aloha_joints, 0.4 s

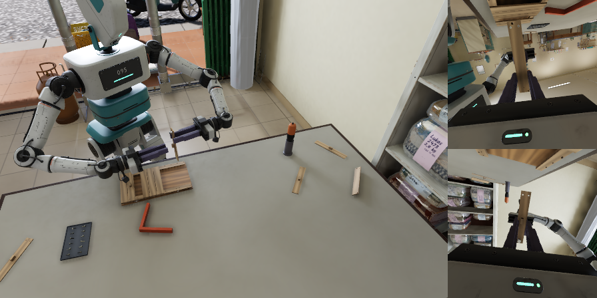R joints 20 52 -47 106 -28 32 -104, 445 -47 930, 31 95 0, -95 31 0, 20. L joints 61 33 -76 67 -18 75 78, 463 5 970, -31 -95 -1, 95 -31 0, 28. Torso joints 345. Base. Camera 1293 -553 1761, -52 54 -66, 73 68 -2
[1.063, 0.576, -1.335, 1.164, -0.319, 1.315, 1.354, 0.22, 0.352, 0.903, -0.820, 1.852, -0.492, 0.551, -1.820, 0.15, 0.345, 0.000, 0.000, 0.000]

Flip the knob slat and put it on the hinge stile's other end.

[1.063, 0.576, -1.335, 1.164, -0.319, 1.315, 1.354, 0.00, 0.413, 0.843, -0.886, 1.844, -0.548, 0.480, -1.778, 0.15, 0.345, 0.000, 0.000, 0.000]
